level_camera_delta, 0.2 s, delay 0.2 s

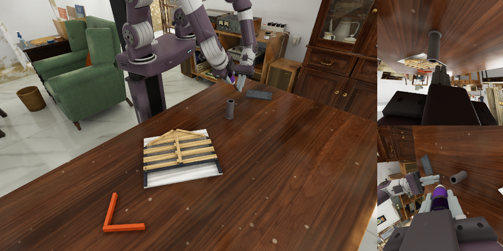R 159 397 822, 42 75 51, -36 65 -67, 35. L 230 514 916, -32 70 -64, 85 -9 -52, 2. Base. Camera 1423, -3 63 78, 100 5 0

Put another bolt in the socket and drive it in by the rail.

R501501504500500500465 L500499500500500500498
